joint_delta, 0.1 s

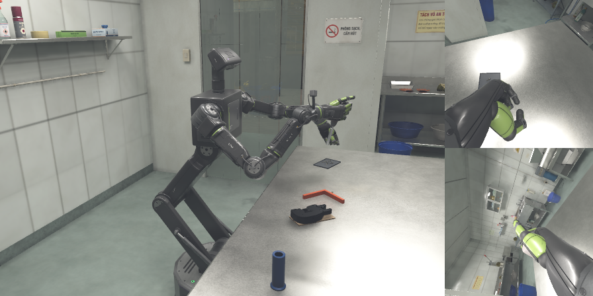R joints 50 12 -24 101 42 -44 109, 601 11 453, 21 94 27, 96 -15 -23, 0, tips 65 95 80, 22 54 83, 5 52 82, -12 49 80, -30 55 81. L joints 54 56 -51 101 48 -79 131, 576 317 156, 48 -50 -72, -22 -86 45, 4, tips 18 -33 106, 18 -60 107, 7 -43 74, -10 -40 66, -21 -39 60. Torso joints 395. Base. Camera 695 -1679 749, -35 89 -30, 93 36 -2

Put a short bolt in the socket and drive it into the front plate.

R501500500500500497501500t499500500i500499499m500500499r500500499l500501501 L515497477466490438465499t500499500i500500500m500500499r500500500l500500500 B500500500
